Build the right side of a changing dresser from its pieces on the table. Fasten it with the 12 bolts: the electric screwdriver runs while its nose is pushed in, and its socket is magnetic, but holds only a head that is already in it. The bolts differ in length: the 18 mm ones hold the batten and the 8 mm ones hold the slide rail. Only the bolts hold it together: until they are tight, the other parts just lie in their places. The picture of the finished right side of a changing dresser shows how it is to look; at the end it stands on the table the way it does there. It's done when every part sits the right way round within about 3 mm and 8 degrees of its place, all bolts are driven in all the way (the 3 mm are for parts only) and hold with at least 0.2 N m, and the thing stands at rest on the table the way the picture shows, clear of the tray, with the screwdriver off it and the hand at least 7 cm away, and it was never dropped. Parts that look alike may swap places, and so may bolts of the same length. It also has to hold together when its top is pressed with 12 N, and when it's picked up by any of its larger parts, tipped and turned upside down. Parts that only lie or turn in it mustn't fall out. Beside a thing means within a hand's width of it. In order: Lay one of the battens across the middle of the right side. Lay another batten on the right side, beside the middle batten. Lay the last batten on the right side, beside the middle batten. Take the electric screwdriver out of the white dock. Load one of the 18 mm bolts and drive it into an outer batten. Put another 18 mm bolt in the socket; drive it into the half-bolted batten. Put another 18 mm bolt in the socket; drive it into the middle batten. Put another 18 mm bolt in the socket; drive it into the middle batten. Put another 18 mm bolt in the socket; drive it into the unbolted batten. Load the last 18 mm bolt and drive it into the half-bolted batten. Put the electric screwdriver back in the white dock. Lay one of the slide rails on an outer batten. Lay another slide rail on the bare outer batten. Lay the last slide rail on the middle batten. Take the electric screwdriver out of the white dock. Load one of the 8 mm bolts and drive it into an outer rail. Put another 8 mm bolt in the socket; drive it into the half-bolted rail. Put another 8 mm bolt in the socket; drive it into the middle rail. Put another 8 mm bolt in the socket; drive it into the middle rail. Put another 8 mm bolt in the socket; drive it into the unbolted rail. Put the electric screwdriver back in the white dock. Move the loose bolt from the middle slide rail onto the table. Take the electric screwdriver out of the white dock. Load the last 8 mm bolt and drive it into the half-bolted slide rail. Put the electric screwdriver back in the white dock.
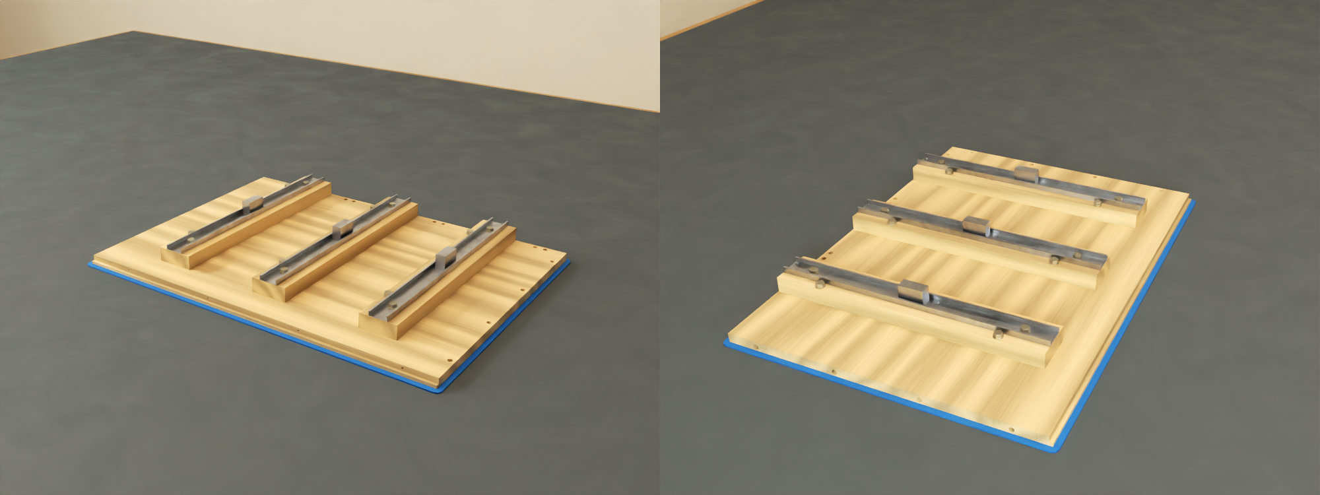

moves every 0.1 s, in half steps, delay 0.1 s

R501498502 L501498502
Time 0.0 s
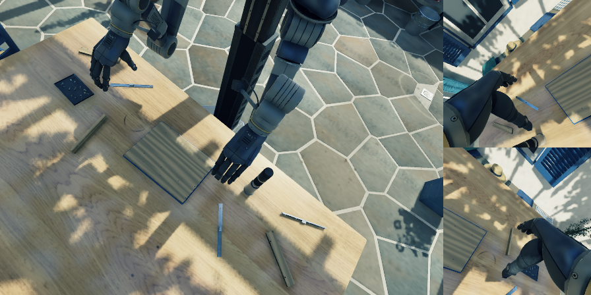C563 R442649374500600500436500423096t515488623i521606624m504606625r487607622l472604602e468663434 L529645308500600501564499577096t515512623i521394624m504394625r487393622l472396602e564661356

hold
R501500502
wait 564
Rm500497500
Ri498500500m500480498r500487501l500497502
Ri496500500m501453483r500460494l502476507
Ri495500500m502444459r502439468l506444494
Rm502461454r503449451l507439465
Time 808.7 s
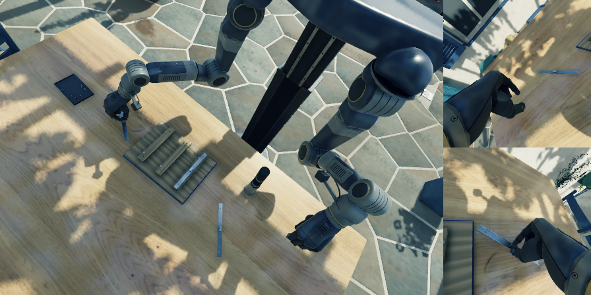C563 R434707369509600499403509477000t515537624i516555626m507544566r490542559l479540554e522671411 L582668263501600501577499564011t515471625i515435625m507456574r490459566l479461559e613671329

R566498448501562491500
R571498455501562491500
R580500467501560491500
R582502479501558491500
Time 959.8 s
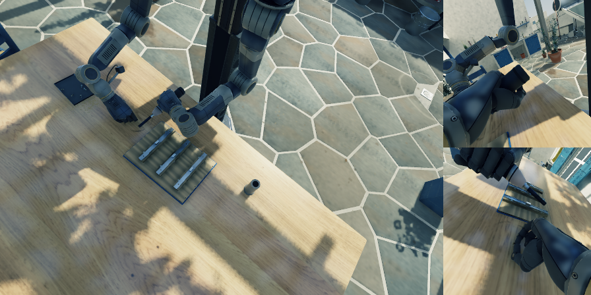C563 R438724383519597515567498426000t518539606i520552607m507545563r490543556l478542551e438667462 L478706400493586550562543435000t536435602i519465571m505466571r491470567l479471566e551671407

R501512502 L477538585
R503504501 L479546578
R502502499 L484550561
L487554541
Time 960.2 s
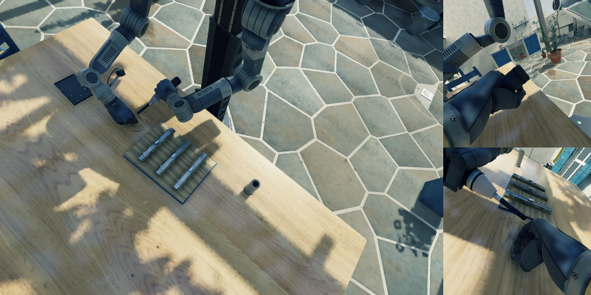C563 R438727383519597515567498426000t518539606i520552607m507545563r490543556l478542551e438666461 L473714419493586551562544435000t536435602i519465571m505466571r491470567l479471566e555670411

L489550523
R503502501 L491540505m501491485
L495530498
L498522494
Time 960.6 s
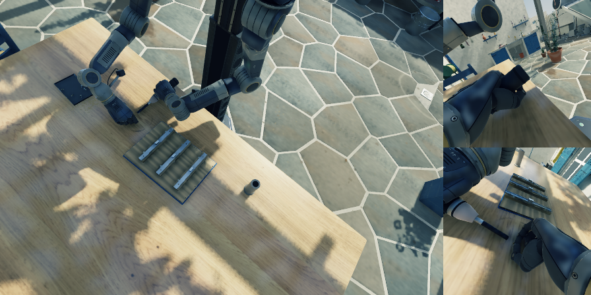C563 R438728383519597514567498426000t518539606i520552607m507545563r490543556l478542551e438666461 L470725425493586551562544435000t536435602i519465571m506466571r491470567l479471566e554670408

L501514496
L501508497
Li502492485m500492485
L502502499
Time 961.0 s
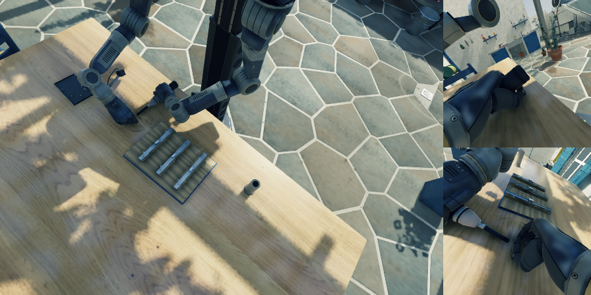C563 R438727383519597514567498426000t518539605i520552607m507545563r490543556l478542551e438666461 L470729424491587549561544434000t536435602i519465571m506466571r491470567l479471566e553671406

Lt497491495
hold
Lr500490483
hold
Lm499491485
Lr499490483
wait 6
Lm500491485
L499502498
L497500497
L494498494
L493496492
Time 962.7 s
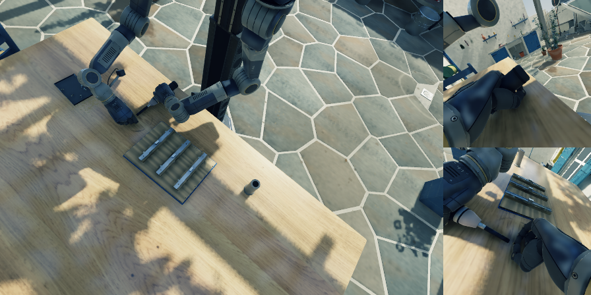C563 R438727383519597514567498426000t518539606i520552607m507545563r490543556l478542551e438666461 L469729424491587549561543434000t536435602i520465571m505466571r491470567l479471566e553671406

L494494494
L494496496
R503500501 L496496495t498490494
L498498494
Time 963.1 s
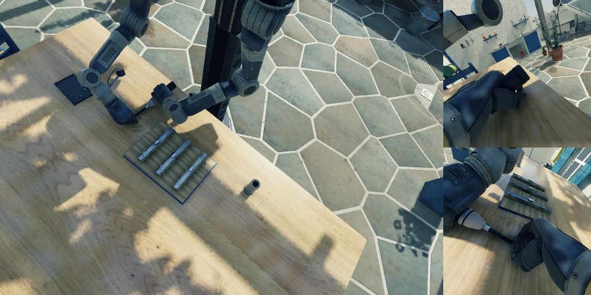C563 R438728383519597514567498426000t518539606i520552607m507545563r490543556l478542551e438666461 L467728422491587549562544435000t536436603i520465571m505466571r491470567l479471566e552671404

L495498493
L495498493
R503502501 L494498494t498490493
L494498494
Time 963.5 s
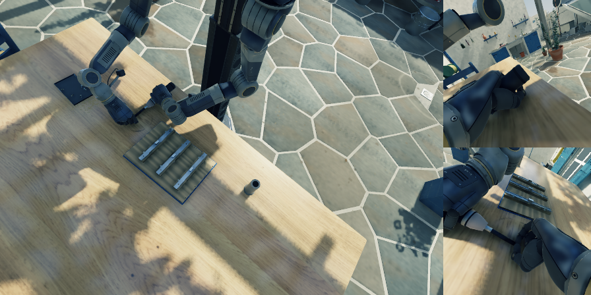C563 R438727383519597514567498426000t518539606i520552607m507545563r490543556l478542551e438666461 L467728421491586550562544435000t536436603i520465571m505466571r491470567l479471566e551671403

L493498492l500488478
hold
L495498493
R506502504 L495496493l499489478
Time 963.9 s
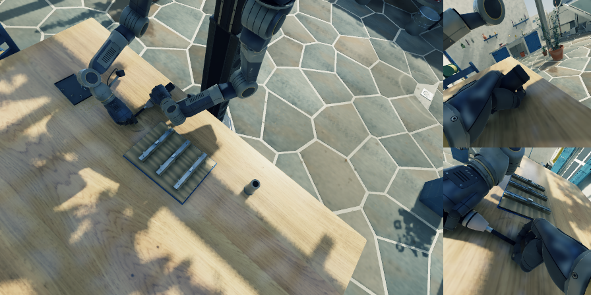C563 R437727383519597514567498426000t517539605i520552607m507545563r490543556l478542551e438666461 L466728421491586549562544435000t536435602i520465571m505466571r491470567l479471566e551671402

L495496491
Rt502504498 L497496492
R506500506 Ll499489478
Rt501503499i500497498m500499501l501499500 L497494492m500491485
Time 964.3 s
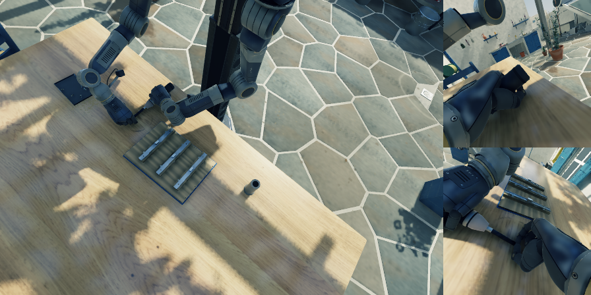C563 R437727382519597514567498426000t518539605i520552607m507545563r490543556l478542551e438666461 L466728421491586550562544435000t536435602i520465571m505466571r491470567l479471566e550671402

Rt501502499m500499502r500500501l501499501 L497494492
R508500504t501503499i500496498
L499496496i501492485
Rr500500501l500500501 L499496498
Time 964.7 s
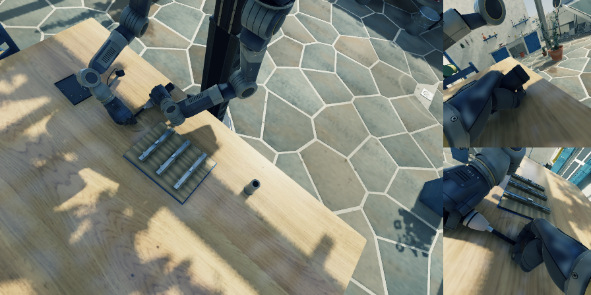C563 R437727383519597514567498426000t517539605i519552607m507544564r490543557l479541552e438666461 L466728420492586550562544435000t536435602i520465571m506466571r491470567l479471566e550671402

Rt502504498i501495497 L500496500
R506500504t502505498i501494497r499500500l500500499 L503496501l498489478
Rt501503499i501497498r500500499l500500499 L503494501r498490483
Rt500501500i500499500
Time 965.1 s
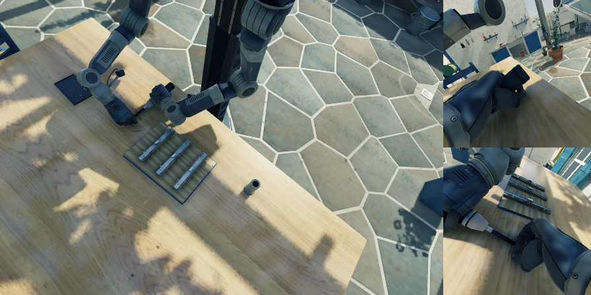C563 R438727383519597514567498426000t517539606i519552608m507544564r490542558l478541552e438666461 L466728421492586550562544435000t536435602i520465571m506466571r491470567l479471566e551671403

Rt500498500i500502500l500500501
Rt500497500i500503500
Rt500495501i499505500 Lr499490483l499489478
hold
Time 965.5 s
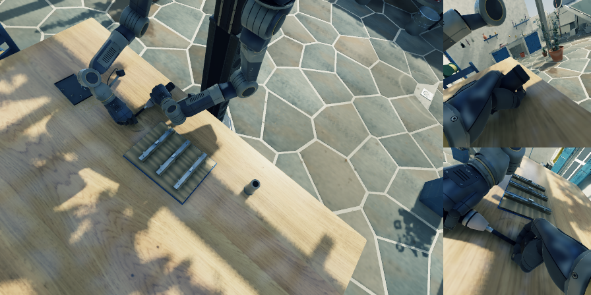C563 R438727383519597515567498426000t517538606i519553608m507544564r490542557l478541552e438666461 L466728421492586550562544435000t536435602i520465571m506466571r491470567l479471566e551671403

Rt500496501
Rt500497500
L503498501
Rt500498500
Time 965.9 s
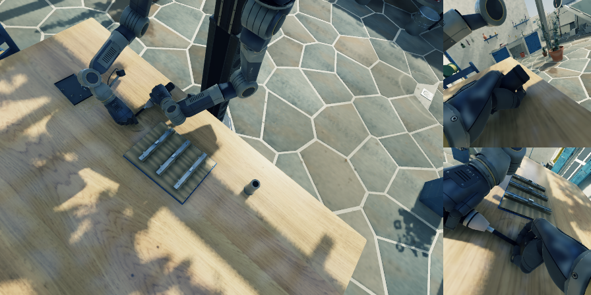C563 R438727383519597515567498426001t517535606i518557608m507544564r490542557l478541553e438666461 L466728421492586550562544435000t536435602i520465571m506466571r491470567l479471566e551671403

R501498502
R501494502
R502486499t500500501i500501500r500500501 L503496503
R502472499t501502501i500502500m500499505r500498503l501498503 L509492507r500490483
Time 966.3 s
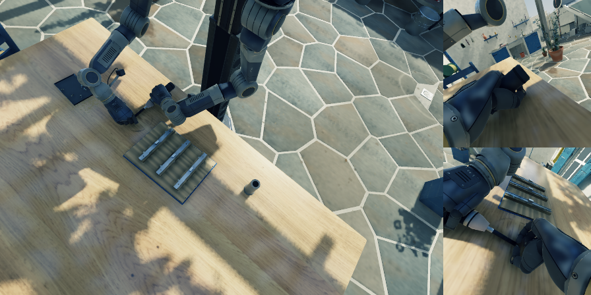C563 R438727383519597515567498426003t517533605i518557608m507544564r490542557l478541553e438666462 L466728421492586550562544435000t536435602i520465571m506466571r491470567l479471566e551671403

R501462502m500499507r500498506l500499503 L516486514
R501456502m499499507 L519478517
R503464501t500501500m499500505r500500504l500500502 L518472519
R503482501r500500502 L517468517l500488478e514494533
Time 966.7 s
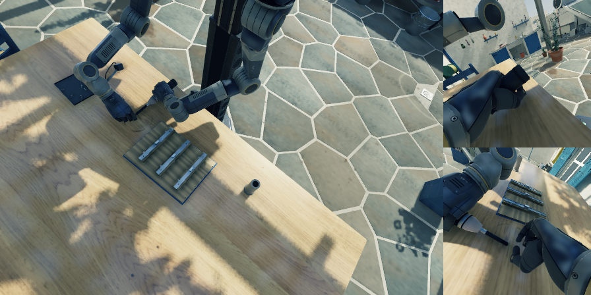C563 R438718383519597514567498426001t518535606i518559608m506543572r490540563l478540556e438667462 L469724424492586550562544435000t536435602i520465571m506466571r491470567l479471566e554671407

Rr500500502l500500502 L513472512498500501500
Rr500500502l500500502 Lr499490483
L503496501
Rl501499502 Lt497491494l499489478
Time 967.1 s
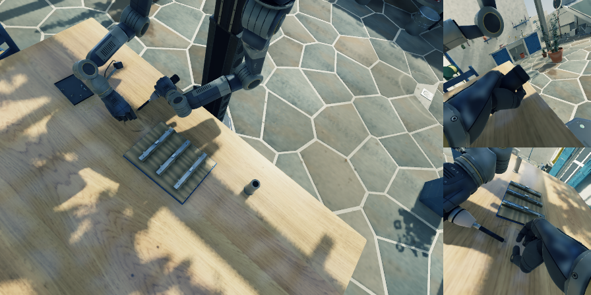C563 R438717383519597515567498426001t518535607i518559608m506543573r490540565l478540558e438667462 L471720426492586550562544435000t536435602i520465571m506466571r491470567l479471566e556670412

Rm500500501
hold
Ll499489478
hold
hold
hold
Li502492485
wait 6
Ll498489478
hold
hold
Lt498491494
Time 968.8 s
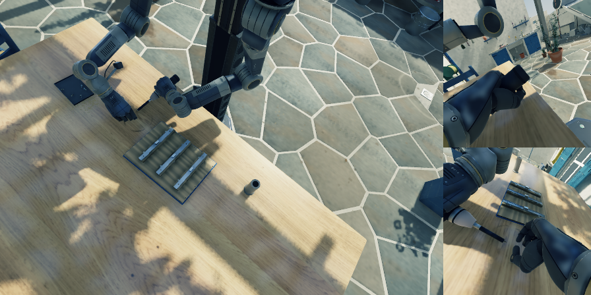C563 R438717383519597515567498426001t518535607i518559608m506543574r490540566l479539559e438667462 L471720426492586550562544435000t536435602i520465571m506466571r491470567l479471566e556670412

Ll499489478
hold
hold
hold
hold
hold
hold
Lr498490483l499488478
hold
hold
Lr499490483
hold
hold
hold
hold
Lm500491486
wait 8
Lr500490483
hold
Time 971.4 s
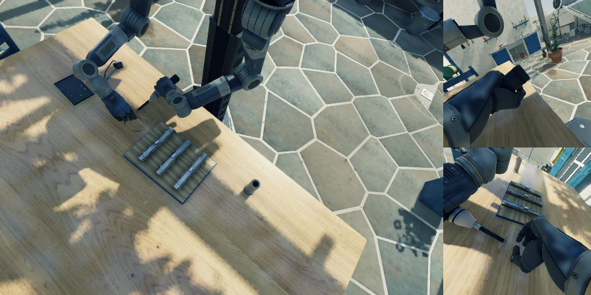C563 R438717383519597515567498426001t518535607i518559608m506543574r490540566l479539559e438667462 L471720426492586550562544435000t536435602i520465571m506466571r491470567l479471566e556670412

hold
R501496502501500502500 L502494499l499489478
R498490505498500505500 L501484497502498499500
R493480511495500508500 L500468494506496498500r499490483
R487466517490500512500 L501446485513492495500
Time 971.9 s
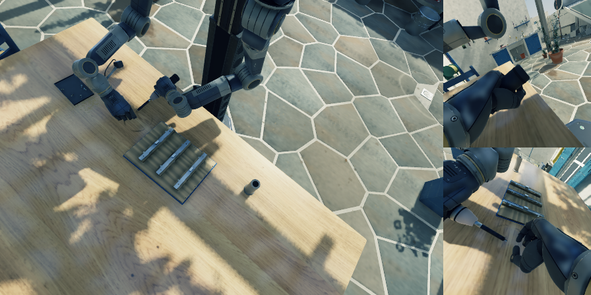C563 R437716384517598513567499426001t518535607i518559608m506543574r490540566l479539560e439667463 L471718426492585552563544437000t536435602i520465571m506466571r491470567l479471566e556670412

R483454523486500516500 L503430478521486493500
R479450525485500518500 L502418471528482490500
R480456522487500517500 L501412468534480488500m499491485
R486468516492500513500e511502513 L502412465536480487500
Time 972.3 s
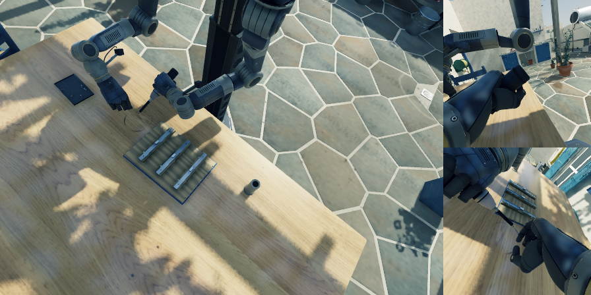C563 R432706388504600503567499426001t518535607i518559608m506543574r490540566l479539560e445669468 L471702421490575566573550454000t536435602i520465571m506466571r491470567l479471566e556669414

R493482509496498508500 L503414463536480487500
R498492505 L504416458536480487500
R501498502500500500500 L503418456536478487500
L502422453536478487500
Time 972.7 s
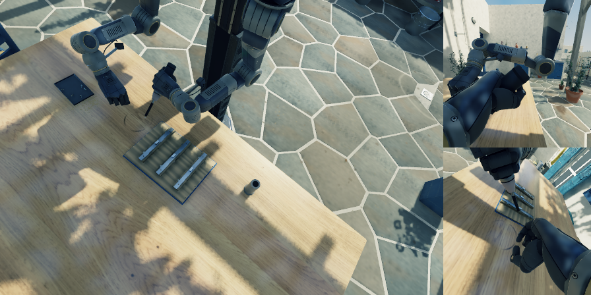C563 R430703389500600500568500426001t518535607i518559608m506543574r490540566l479539560e447669470 L471682412485555582584551481000t536435602i520465571m505466571r491470567l479471566e555669416

L503426450538478488500
R503498501 L504430445540476488500
L504436441541476485500m500491485l498489478
L504450435543474484500
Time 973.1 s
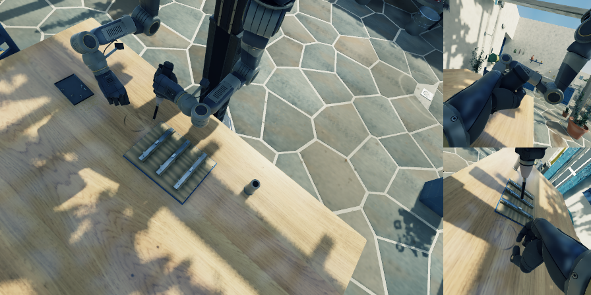C563 R430703389500600500567500426001t518535607i518559608m506543574r490540566l479539560e447669470 L471665401473529592589543512000t536435602i520465571m505466571r491470567l479471566e553669417

L505472432545472484500
L505504438545474484500
L506530451538478486500i501492485l499488478
L503546467526484490500
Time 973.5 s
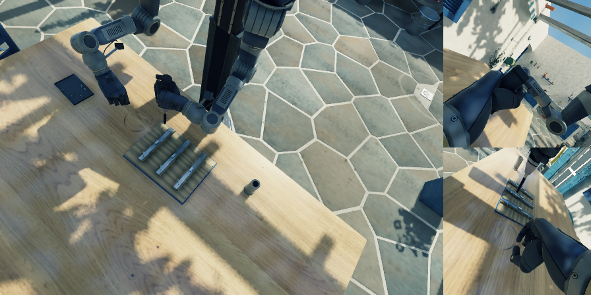C563 R430703389500600500567500426001t518535607i518559608m506543574r490540566l479539560e447669470 L472661386456501590588522542000t536435602i520465571m505466571r491470567l479471566e551669419

L502550482514490493500
L502542493505494496500t498491495
L502530499
L503518501
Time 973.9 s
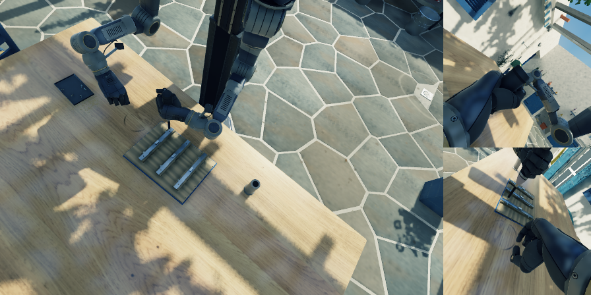C563 R430703389500600500567500426001t518535607i518559608m506543574r490540566l479539560e447669470 L472671382450493586585514550000t536435602i519465571m505466571r491470567l479471566e551668420

L503508501
Lm500491486
hold
Lr498490483
L501498502499500498500
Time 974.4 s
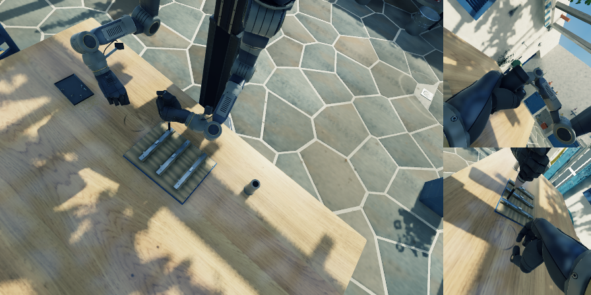C563 R430703389500600500567500426001t518535607i518559608m506543574r490540566l479539560e447669470 L472673382450493586585514550000t536436603i519465571m505466571r491470567l479471566e550668420

Lt498491493
hold
Lr499490483
hold
Lt498491495
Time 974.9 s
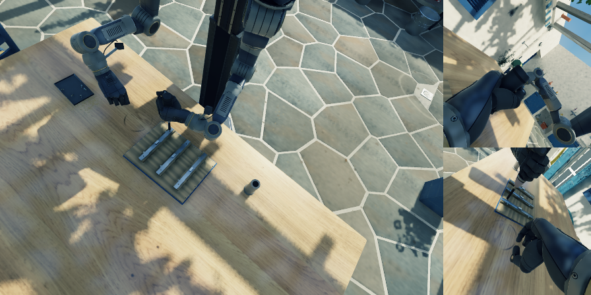C563 R430703389500600500567500426001t518535607i518559608m506543574r490540566l479539560e447669470 L472673382450493586585513550000t536435601i519465571m505466571r491470567l479471566e550668420

hold
Li502492485
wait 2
Lm501491485
hold
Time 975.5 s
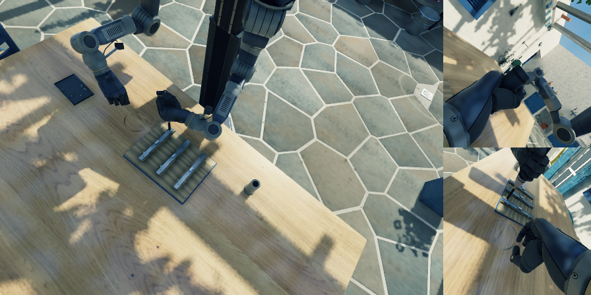C563 R430703389500600500567500426001t518535607i518559608m506543574r490540566l479539560e447669470 L472673382450493586585513550000t536435602i520465571m505466571r491470567l479471566e550668420

Lr500490483
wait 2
Ll499488478
Lm500491486
hold
Lr499490483
hold
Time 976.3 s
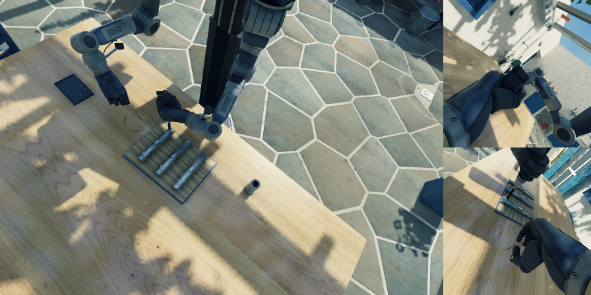C563 R430703389500600500567500426001t518535607i518559608m506543574r490540566l479539560e447669470 L472673382450493586585513550000t536435602i520465571m506466571r491470567l479471566e550668420

hold
Lm499491486
hold
hold
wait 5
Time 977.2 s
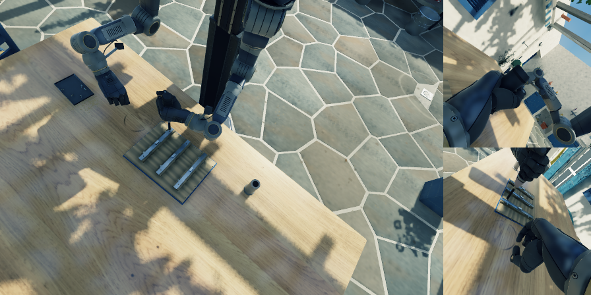C563 R430703389500600500567500426001t518535607i518559608m506543574r490540566l479539560e447669470 L472673382450493586585513550000t536435602i520465571m505466571r491470567l479471566e550668420

hold
hold
hold
Lm500491486r498490483
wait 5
Lr499490483
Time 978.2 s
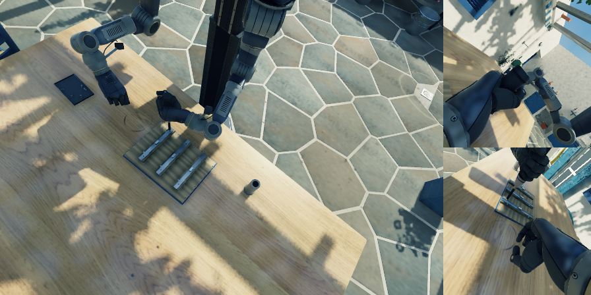C563 R430703389500600500567500426001t518535607i518559608m506543574r490540566l479539560e447669470 L472673382450493586585513550000t536435602i520465571m505466571r491470567l479471566e550668420

Lt497491494
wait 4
Lm501491486
Lr500489483
hold
hold
hold
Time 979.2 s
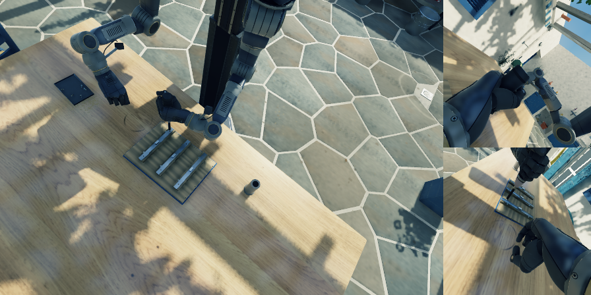C563 R430703389500600500567500426001t518535607i518559608m506543574r490540566l479539559e447669470 L472673382450493586585513550000t536435602i520465571m506466571r492470567l479471566e550668420

Ll498489478
Lm500491486
hold
Lr499490483
Ll499488478
Lm499491486
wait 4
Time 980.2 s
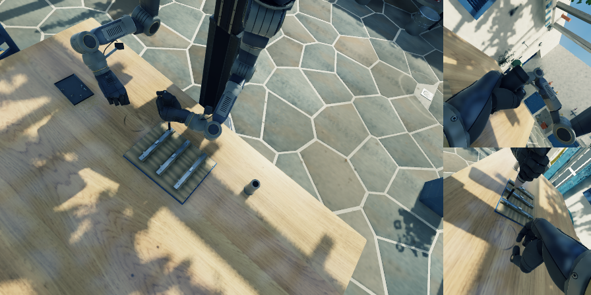C563 R430703389500600500567500426001t518535607i518559608m506543574r490540566l479539560e447669470 L472673382450493586585513550000t536435602i520465571m505466571r491470567l479471566e550668420

Lr498490484
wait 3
L503500501
L503502503
L503506503t498491495m500491485r499490484
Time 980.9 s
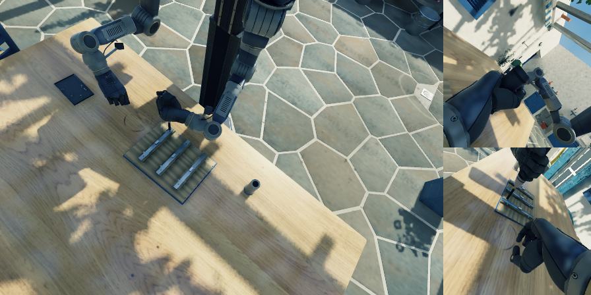C563 R430703389500600500567500426001t518535607i518559608m506543574r490540566l479539560e447669470 L472674382450493586585513550000t536435602i520465571m505466571r491470567l479471566e550668420

L503508503
L503506501
L503504501t498491494
L501504502
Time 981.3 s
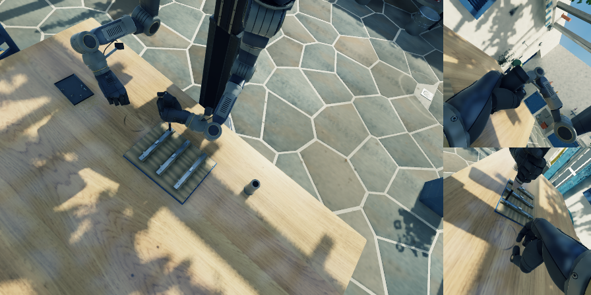C563 R430703389500600500567500426001t518535607i518559608m506543574r490540566l479539560e447669470 L472675382450493586585513550000t536436603i520465571m505466571r491470567l479471566e550668420

L500504500
L500506500r499489483
L500506500
L502506499m500491486
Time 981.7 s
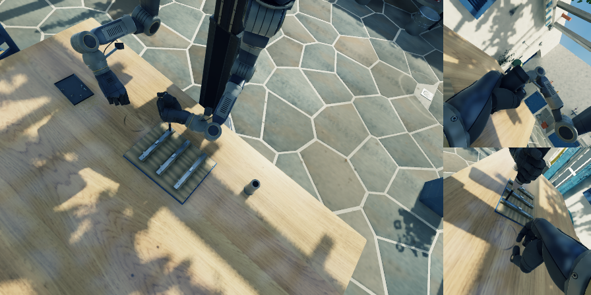C563 R430703390500600500567500426001t518535607i518559608m506543574r490540566l479539560e447669470 L472676382450494586585513550000t536435602i520465571m505466571r491470567l479471566e550668419

L503504501
hold
L501500504
Li501492485
L503502501
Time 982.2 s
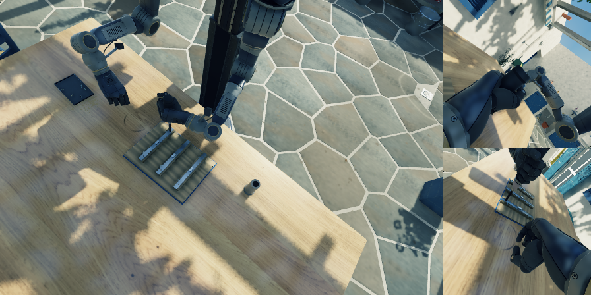C563 R430703389500600500567500426001t518535607i518559608m506543574r490540566l479539560e447669470 L472677382450494586585514550000t536435602i520465571m505466571r491470567l479471566e550668420

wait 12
L501500502
hold
L498500501r500489484
hold
L498500501
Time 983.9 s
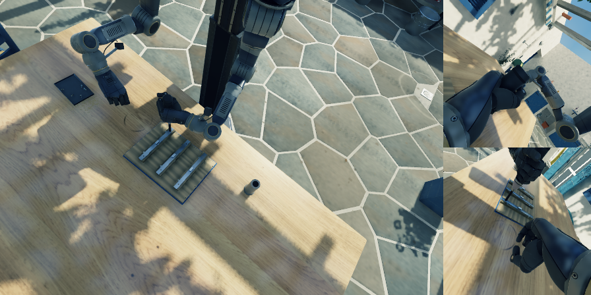C563 R430703389500600500567500426001t518535607i518559608m506543574r490540566l479539560e447669470 L472677382450494586585513550000t536435602i519465571m505466571r491470567l479471566e550669419

L499500503
L501500502
Lr499490484
L503500501
hold
Lt497491494
hold
Li502492485r499490483
hold
